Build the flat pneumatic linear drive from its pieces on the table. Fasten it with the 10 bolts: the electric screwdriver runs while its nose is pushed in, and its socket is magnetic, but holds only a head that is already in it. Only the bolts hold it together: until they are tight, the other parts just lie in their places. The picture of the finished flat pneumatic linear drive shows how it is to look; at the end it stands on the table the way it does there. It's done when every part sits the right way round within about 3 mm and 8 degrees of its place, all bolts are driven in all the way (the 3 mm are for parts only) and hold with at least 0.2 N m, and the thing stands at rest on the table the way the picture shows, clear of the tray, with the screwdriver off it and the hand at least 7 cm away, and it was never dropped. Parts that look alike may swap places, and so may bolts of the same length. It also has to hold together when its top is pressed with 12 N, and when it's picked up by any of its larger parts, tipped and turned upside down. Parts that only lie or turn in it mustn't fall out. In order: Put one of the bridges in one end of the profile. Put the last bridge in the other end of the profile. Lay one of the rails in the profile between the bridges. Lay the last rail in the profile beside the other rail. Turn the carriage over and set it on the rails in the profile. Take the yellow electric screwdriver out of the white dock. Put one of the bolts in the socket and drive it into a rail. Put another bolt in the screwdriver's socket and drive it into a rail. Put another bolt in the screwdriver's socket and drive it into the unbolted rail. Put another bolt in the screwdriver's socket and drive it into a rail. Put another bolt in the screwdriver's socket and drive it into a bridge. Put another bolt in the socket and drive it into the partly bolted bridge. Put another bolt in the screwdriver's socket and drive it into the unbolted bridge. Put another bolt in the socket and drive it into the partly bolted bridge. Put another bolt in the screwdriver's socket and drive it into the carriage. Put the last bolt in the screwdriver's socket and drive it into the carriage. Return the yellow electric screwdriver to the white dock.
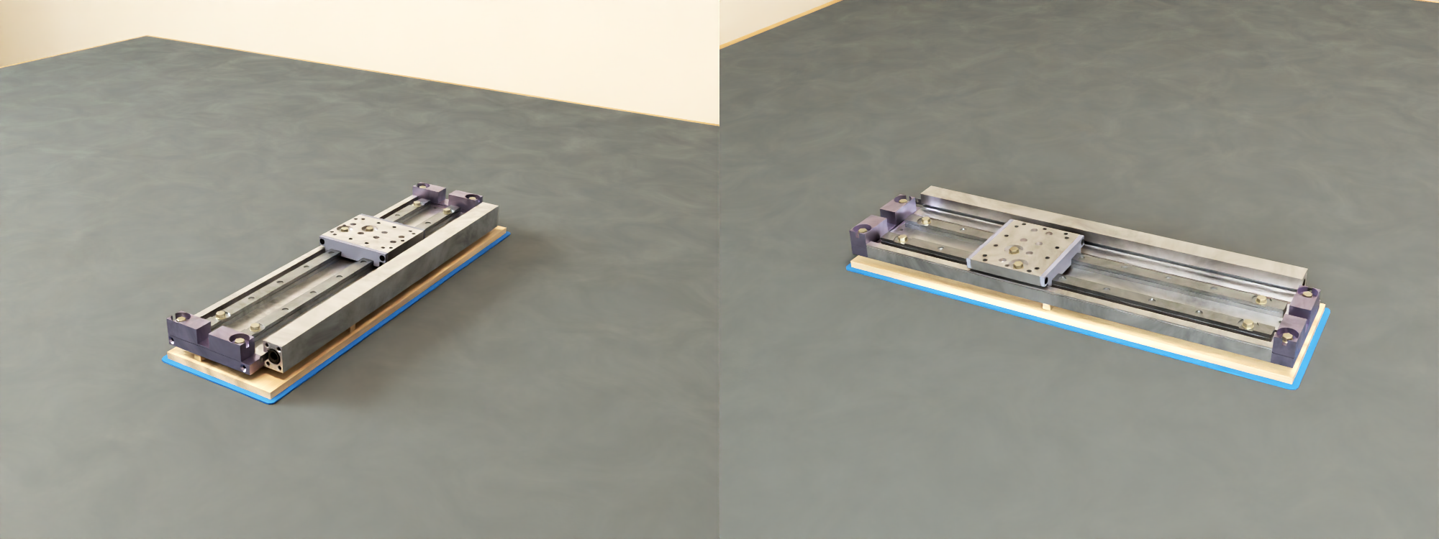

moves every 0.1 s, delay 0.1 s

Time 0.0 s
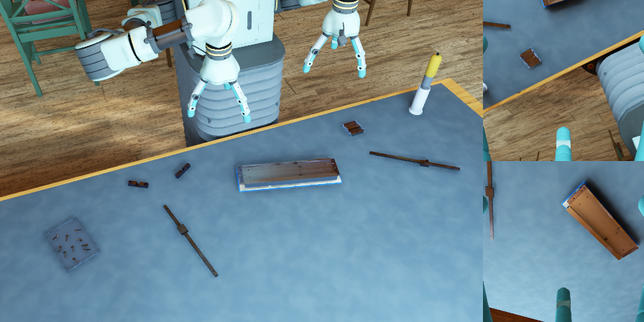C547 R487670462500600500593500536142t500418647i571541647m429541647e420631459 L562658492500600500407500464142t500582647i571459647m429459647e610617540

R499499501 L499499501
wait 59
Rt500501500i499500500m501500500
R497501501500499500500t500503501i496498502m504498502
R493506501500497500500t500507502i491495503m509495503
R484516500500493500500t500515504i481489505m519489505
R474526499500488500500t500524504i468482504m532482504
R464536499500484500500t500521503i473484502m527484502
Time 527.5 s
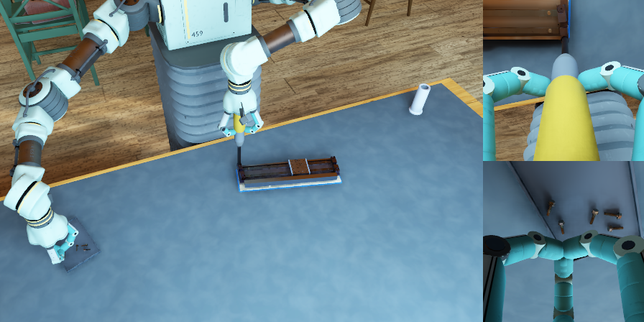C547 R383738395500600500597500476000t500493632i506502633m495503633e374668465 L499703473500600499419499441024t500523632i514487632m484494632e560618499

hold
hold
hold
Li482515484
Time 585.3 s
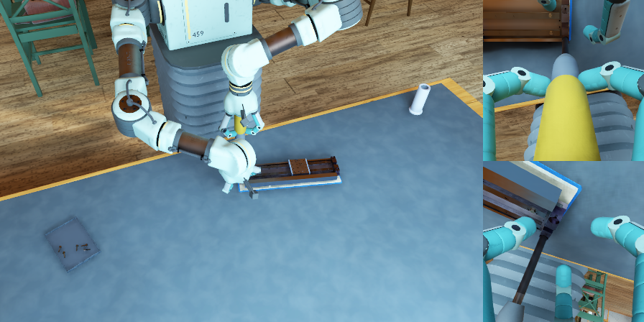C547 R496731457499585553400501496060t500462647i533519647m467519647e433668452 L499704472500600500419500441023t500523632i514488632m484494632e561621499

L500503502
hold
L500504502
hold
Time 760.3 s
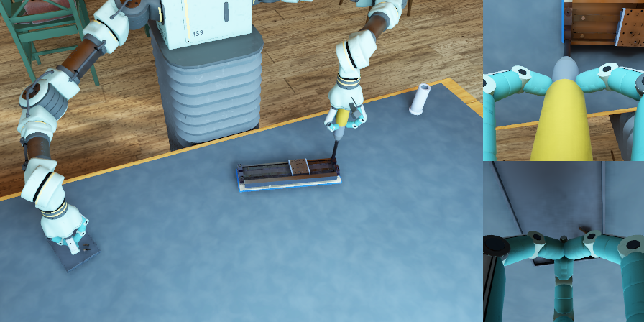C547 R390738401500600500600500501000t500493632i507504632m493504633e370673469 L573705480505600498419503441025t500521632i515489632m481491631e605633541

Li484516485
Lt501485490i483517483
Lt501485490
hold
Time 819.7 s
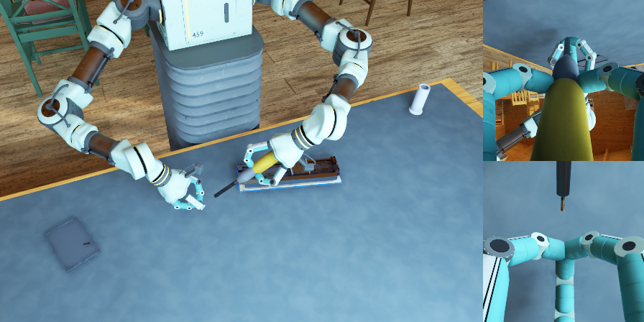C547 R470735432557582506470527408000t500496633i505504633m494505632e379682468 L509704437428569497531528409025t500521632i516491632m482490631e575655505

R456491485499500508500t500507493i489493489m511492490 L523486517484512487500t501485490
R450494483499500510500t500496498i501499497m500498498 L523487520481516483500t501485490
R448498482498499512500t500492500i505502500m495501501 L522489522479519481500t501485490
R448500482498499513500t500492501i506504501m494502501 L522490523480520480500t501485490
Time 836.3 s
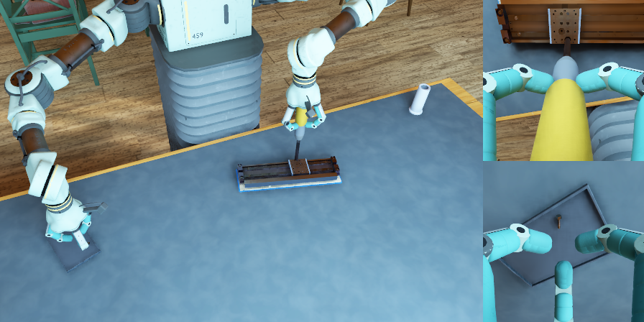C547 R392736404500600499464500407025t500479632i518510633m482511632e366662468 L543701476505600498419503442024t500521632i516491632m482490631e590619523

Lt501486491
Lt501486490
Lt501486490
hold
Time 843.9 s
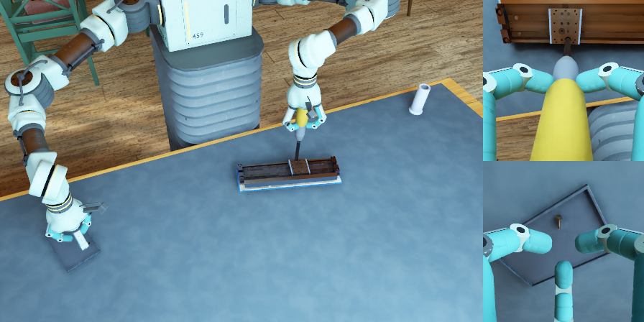C547 R393736404500600499464500407025t500479632i518510633m482511632e366662468 L543701476505600498419503441024t500521632i516491632m482490631e593628523

hold
L500500502
hold
hold
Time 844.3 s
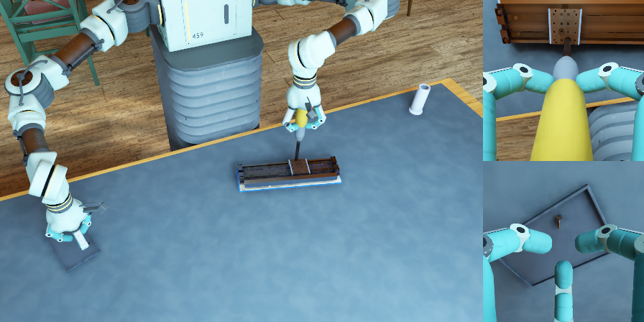C547 R393736404500600499464500407025t500479632i518510633m482511632e366662468 L543701476505600498419503441024t500521632i516491632m482490631e592628523

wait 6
L500501501
L500502501
L500503501t501486491
L501503501t501486491
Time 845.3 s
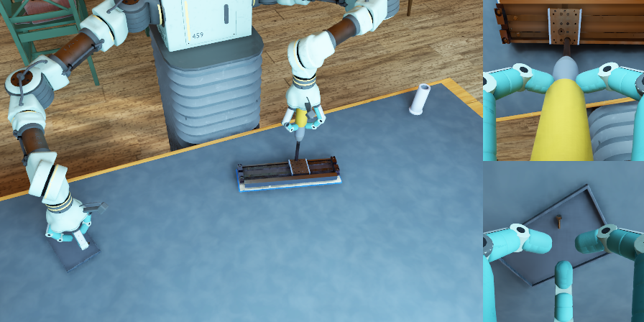C547 R393736404500600499464500407025t500479632i518510633m482511632e366662468 L543702476505600498419503441024t500521632i516491632m482490631e592628523

Lt501486491
L501503502t501486491
Lt501486491
L501503502t501486491i481511485
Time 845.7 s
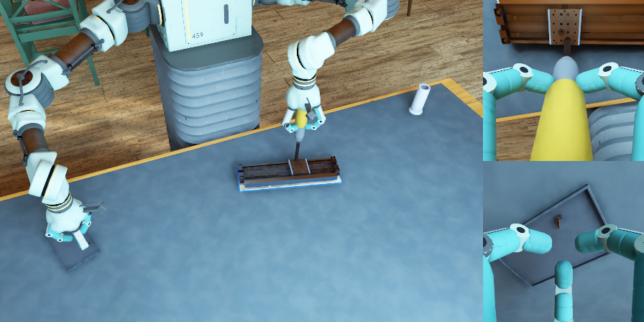C547 R393736404500600499464500407025t500479632i518510633m482511632e366662468 L543702476505600498419503441024t500521632i516491632m482490631e592628522

L501503501t501486491
Lt501486491
Lt501486491
Lt501486491
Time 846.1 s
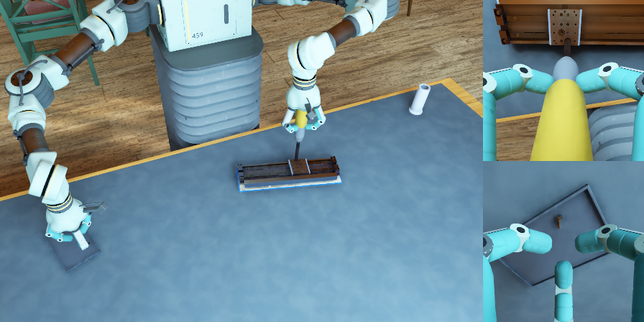C547 R393736404500600499464500407025t500479632i518510633m482511632e366662468 L543702476505600498419503441024t500521631i516491632m482490631e593629523

Lt501486491
Lt501486491
Lt501486491
Rt500501500m501499500 L500503502t501486491
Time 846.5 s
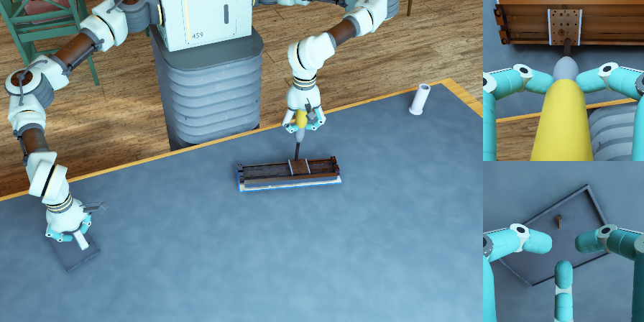C547 R393736404500600499464500407025t500479632i518510633m482511632e366662468 L543702476505600498419503441024t500521631i515491632m482490631e593629523

R500501502 Lt501486491
R501506503500501500500i499499500 Lt501486491m517509487
R501513504t500501499i498499499m501499499 L501503502t501486491
R503519504500502500500t500504498i495497497m505497497 L501504502t501486491
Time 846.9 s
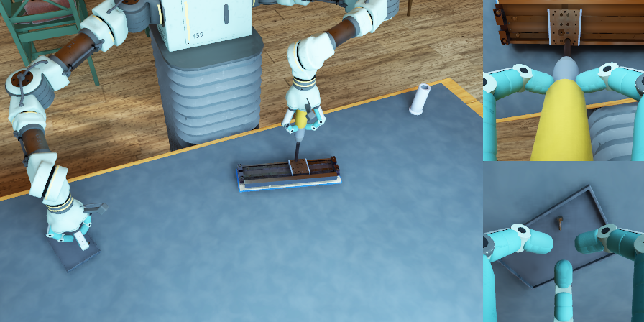C547 R393737405500600499464500407024t500480632i517510633m483510632e366662469 L543703476505600498419503441024t500521631i516491632m482490631e593629522

R502520504t500506497i492495495m508495495 Lt501486491
R502517504t500506497i492495495m508495495 Lt501486491
R501511503t500498502i503502503m497502503 Lt501486491
R501506502 Lt501486491i482512485
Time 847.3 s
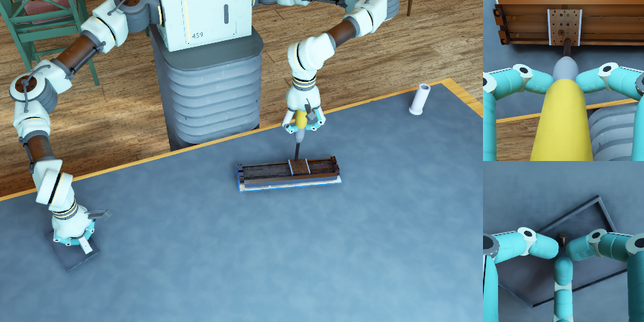C547 R393744406500600500462500407008t500486629i510505628m490505628e367666469 L543703476505600498419503441024t500521631i516491632m482490631e593629523

R501503501 Lt501486491
Rt500497502 L500504501
hold
Rt500496503
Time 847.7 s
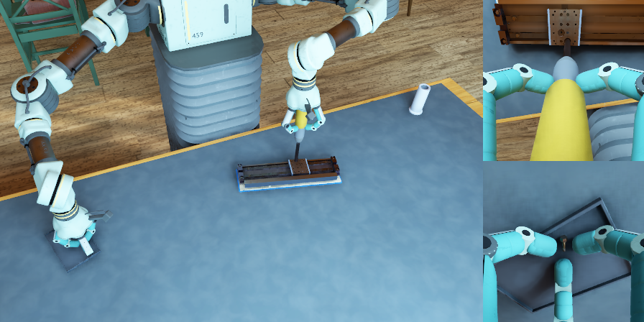C547 R393745406500600499462500407019t500484631i516509633m484509632e367667469 L543703476505600498419503441024t500521631i516491632m482490631e593629522

L501503501t501486491
Rt500502503i496497500m504498500 Lt501486491
R501501502t500503502 L501504502t501486491
Ri495497500m504498500
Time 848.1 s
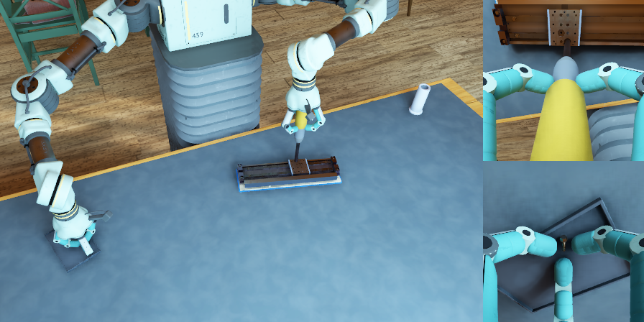C547 R393745406501600500462500407015t500485631i514508633m486508633e368667469 L543703476505600498419503441024t500521631i516491632m482490631e592629522

Rt500503501i495498500m504498500
R500499501t500503501i495498500m504498500
Rt500503501i495497500m504498500
Rt500503501i496497500m504498500
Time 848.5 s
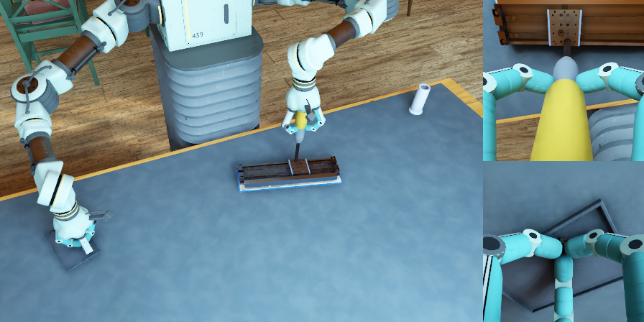C547 R393745406501600500462500407004t500490632i508505633m491506633e368667469 L543704476505600498419503441024t500521631i516491632m482490631e592629522

R500497501t500504501i496498500m504497500 L501504502
R500495502t500499500i500500499m504497500
R500495501t500502498i495497496m504498497
R500491501t500503496m504498495
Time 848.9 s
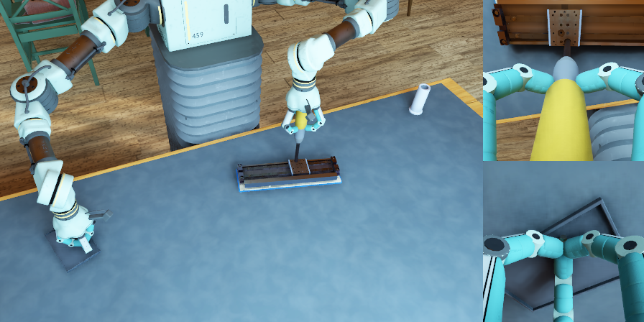C547 R393745406500600500462500407000t500491633i507503633m493504634e367666469 L543704476505600498419503441024t500521631i516491632m482490631e593630522

R501485501t500505498i494497496m505498496
R501480501t500505498i493496496m506497496
R501481502t500505497i493496495m507497495
R501486502i493495495
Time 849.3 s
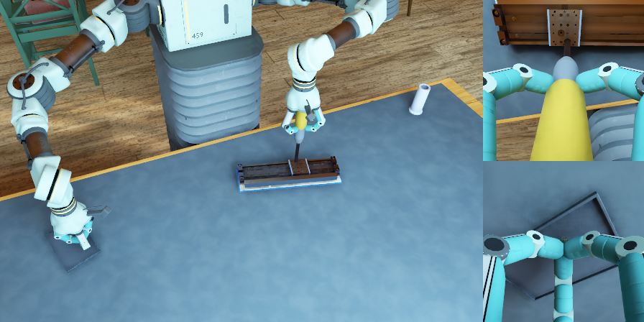C547 R393740406500600499462500407000t500492633i506504633m493504633e366664469 L543704476505600498419503441024t500521631i516491632m482490631e593630522

Rt500504498i494496496m505497496
R501496501 L500504501
hold
Li483514484
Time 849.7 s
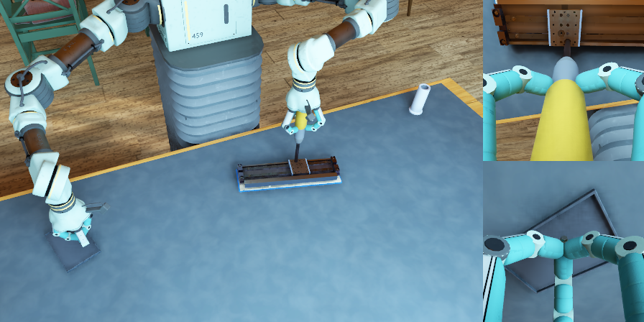C547 R393738406500600499462500407000t500492633i506504633m493504633e365663469 L543704476505600498419503441025t500521631i513487632m479494631e593630522

Li486518484m521503487
Li486517484
Li485516485
Li484516484
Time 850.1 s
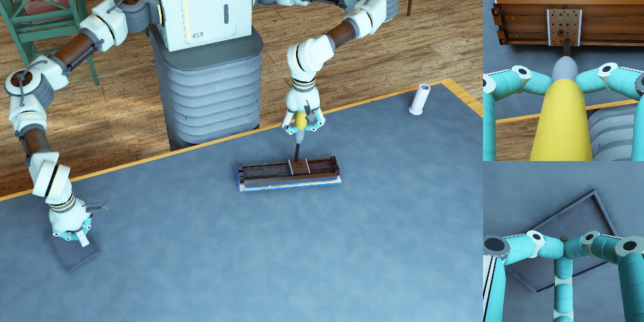C547 R393738406500600500462500407000t500492633i506504633m493504633e365662469 L543704476505600498419503441024t500521632i515489632m481491631e592630522

Lm518506488
hold
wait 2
Ri494495496
hold
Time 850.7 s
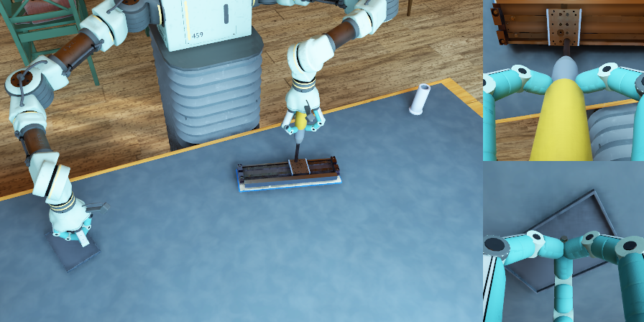C547 R393738406500600500462500407000t500492633i506504633m493504633e365663469 L543704476505600499419503441024t500521632i516489632m481491631e592630522

hold
Li484516484m518505488
hold
hold
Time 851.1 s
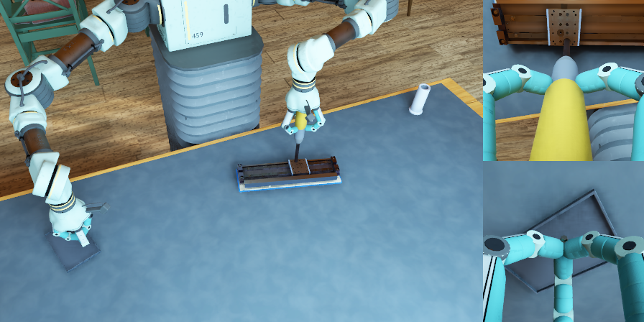C547 R393738406500600500462500407000t500492633i506504633m493504633e365663469 L543704476505600499419503441024t500521632i516489632m482491631e592630522

Ri495495495
Le501508499
hold
hold
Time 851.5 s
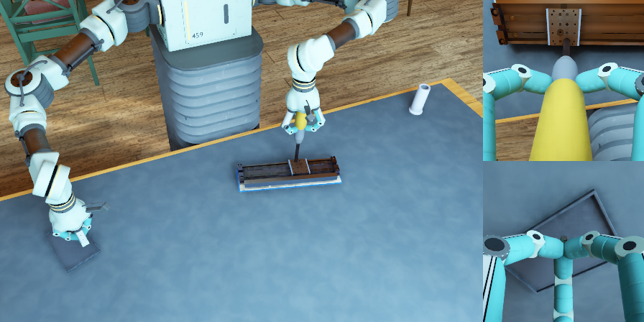C547 R393738406500600500462500407000t500492633i506504633m493504633e365662469 L542704476504600499419503441024t500521632i516490632m482490631e593630522

hold
Lt500486490i483516483
hold
Li484516484m518505489
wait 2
Li483516483
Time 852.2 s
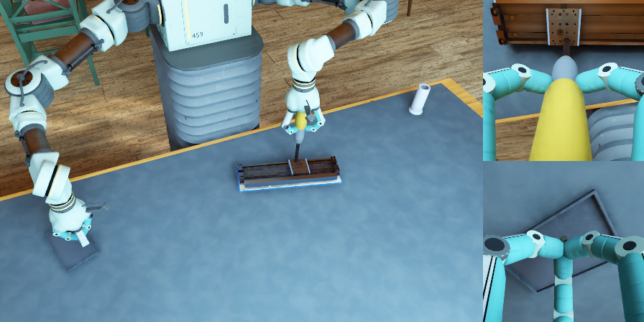C547 R393738406500600500462500407000t500492633i506504633m493504633e365662469 L543704476504600499419503441024t500521631i516490632m482490631e593631522

hold
Li483516484
R501497501 L502503501
R503494502500501499500 L502502501m517505489
R508490504500501498500 L502499501
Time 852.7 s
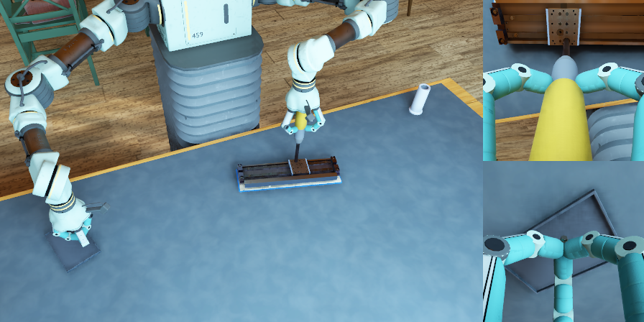C547 R393737406500600500462500407000t500492633i506504633m493504633e365662469 L543704477504600499419503441024t500521631i517490632m482490631e593631522

R518487507500500494500 L501494502i483516483
R530486510501500491500 L501487501
R543490514502500486500i495494495 L499478498498501501500
R551494518502500484500 L495470491497503504500i483516484
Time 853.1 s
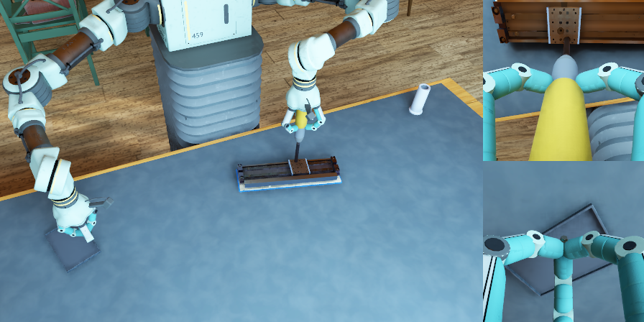C547 R399734408507600500462502408000t500492633i506504633m493504633e364661470 L543703477504600499419503441025t500521632i517490632m483490631e593630523

R556497520502500482500 L489472484495506510500i483515485
R557498520502501481500 L483481475493510515500i482514484
R558499520503501481500 L479492466491513521500
R558500520503501481500 L476500460490515524500i481514483
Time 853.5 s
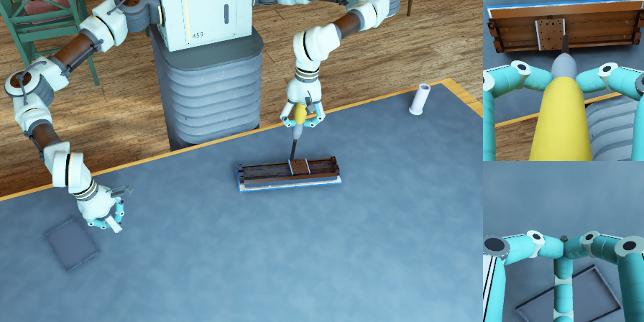C547 R419733414527596502463513408000t500492633i506504633m493504633e364665471 L539694471494600494416491447025t500521632i519491633m484489631e593628524

R559499520502500481500 L476504457490516526500
R559499520502500481500 L475505456490516527500
R558498520502500481500 L476505456489516527500m514507489
R557499520502500481500 L475507458489516526500
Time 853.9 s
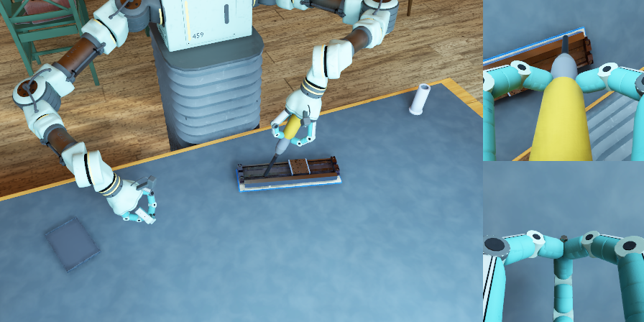C547 R441733420549587505467524409000t500492633i506504633m493504633e367672471 L529695455461591487415460467025t500521632i519491632m484489631e593640520

R558501520502501481500 L472511462490514523500
R556503520502501482500 L468515468492512519500i480513483
R548506517502501484500 L466520478494508514500
R537507514501500488500 L468521487496504508500
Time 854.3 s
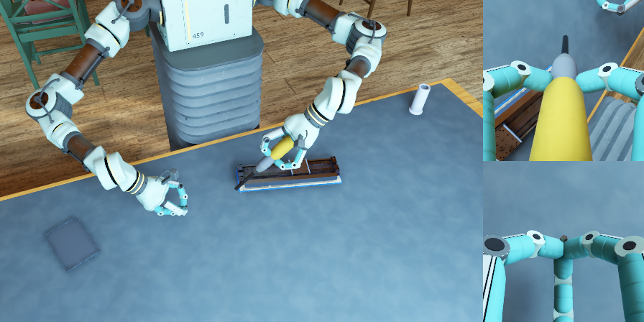C547 R463733427568573507473534410000t500492633i506504633m493504633e372681471 L518698440434574488427433487025t500521632i518491632m484489631e585655513

R523508510501500492500 L475518495t501486490m514508489
R513507507 L483512498499500501500t501486490
R504504503500500498500 L492505501t501486490
R502501502 Lt501486490
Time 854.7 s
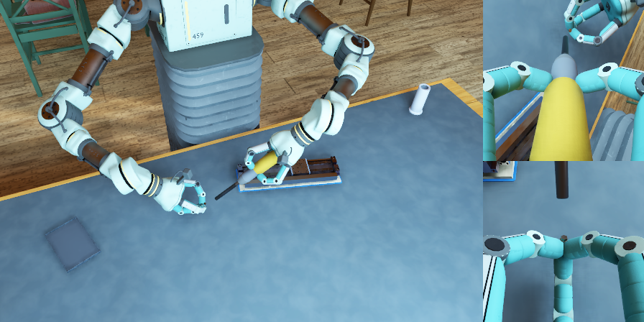C547 R473736431576565508477538410000t500492633i506504633m493504633e376688473 L508705436429569488431428492025t500521632i518491632m484489631e578662509

Lt501486490i480514482
Lt501486490
Lt501486490i480513483
Lt501486490m514508490
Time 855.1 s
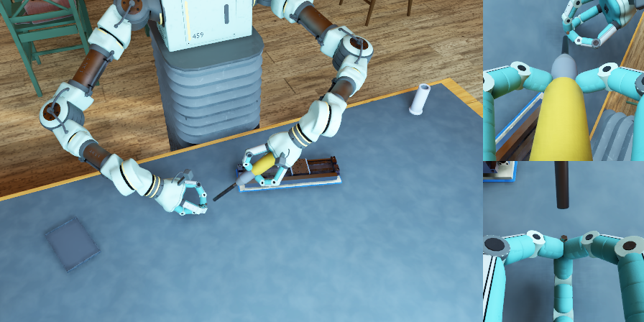C547 R474737431576564508478538410000t500492633i506504633m493504633e376689473 L507706436429569488431428492025t500521632i518491632m484489631e578663508

Lt501486490
Lt501486490i480514482
Lt501486490i479514482
Lt501486490
Lt501486490i480514482
Lt501486490
Lt501486490
Lt501486490
Lt501486490
Lt501486490
Lt501486490
Lt501486490
Lt501486490
Lt501486490
Lt501486490i479513482
R502497502 Lt501486490
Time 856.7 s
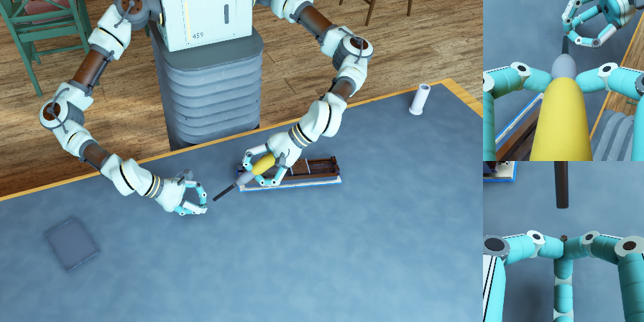C547 R474737431576564508478538410000t500492633i506504633m493504633e376689473 L507706436429569488431428492025t500521632i518490632m483489632e578663508

R505495502 Lt501486490
R509493503 Lt501486490
R512491503 Lt501486490
R511492503 Lt501486490
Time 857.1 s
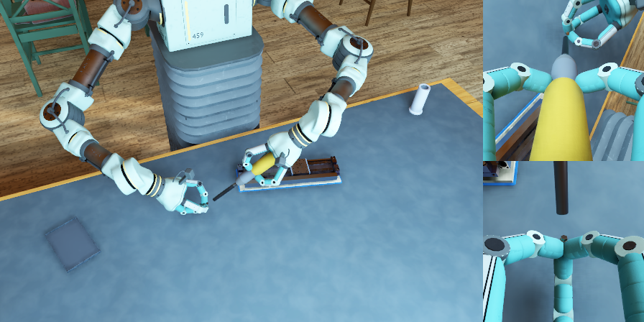C547 R475736431577564508478538410000t500492633i506504633m493504633e377688472 L507706436429569488431428492025t500521632i517490632m483490632e578663508

R508493502 Lt501486490
R505494502 Lt501486490
R503495502 Lt501486490
R503496502 Lt501486490
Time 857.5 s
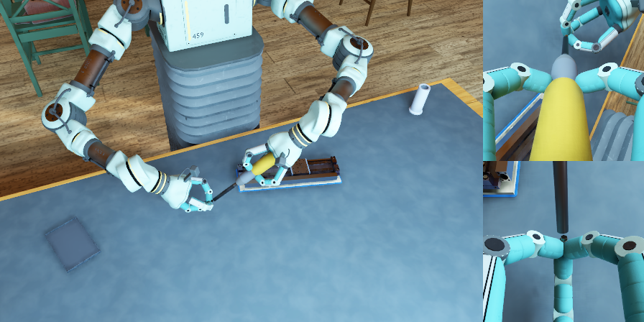C547 R478734432576564508478538410000t500492633i506504633m493504633e379688471 L507706436429569488431428492025t500521632i517490632m483490632e578663508

R502496502 Lt501486490
R502497502 Lt501486490
R502498502 Lt501486490
R502499502 Lt501486490
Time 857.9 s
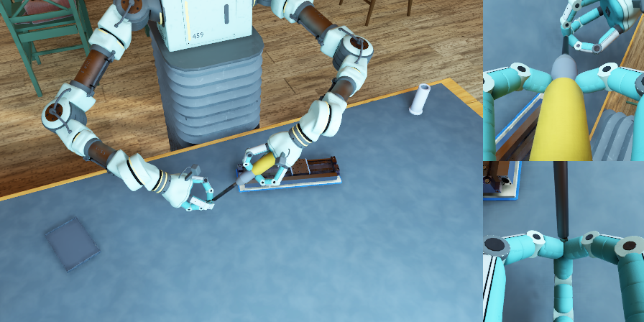C547 R479733432576564508478538410000t500492633i506504633m493504633e379688471 L507706436429569488431428492025t500521632i517490632m483490632e578663508

R502499502 Lt501486490
R502499502 Lt501486490
Lt501486490
R501498502498499504500e506500496 Lt501486490i480514482
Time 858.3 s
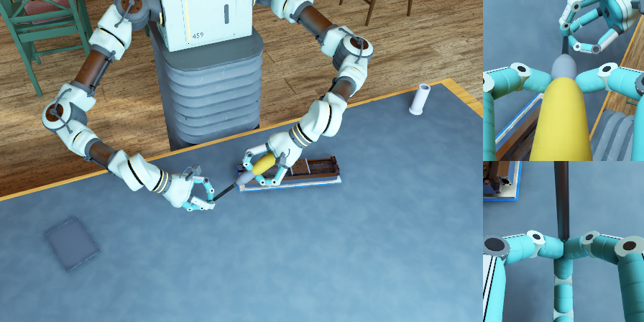C547 R479733432576564508478538410000t500492633i506504633m493504633e379688471 L507706436429569488431428492025t500521632i517490632m483490632e578663509

R500497501497499509500 Lt501486490
R500496501496498512500 L500498501505496501500t501486490
R501495501495498513500 L500498501511490502500t501486490
R501495501495497513500 L500498502517484503500t501486490
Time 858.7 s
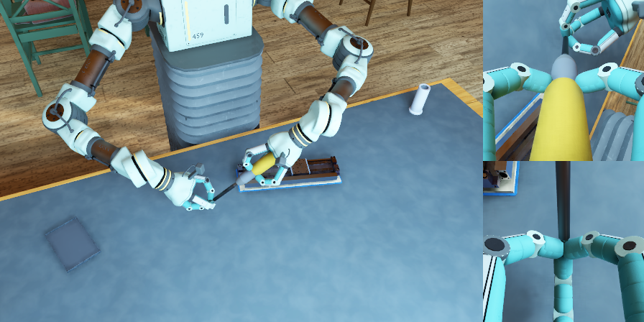C547 R479733432571570507476534409000t500492633i506504633m493504633e380686469 L507706436429569488432428490025t500521632i517490632m483490632e578663508

R501495500496497512500 L499499502521480504500t501486490
R500496500497498509500 L499499502523477504500t501486490
R500497501m505498496 L500499502525476504500t501486490
L500498502526476504500t501486490m514508489
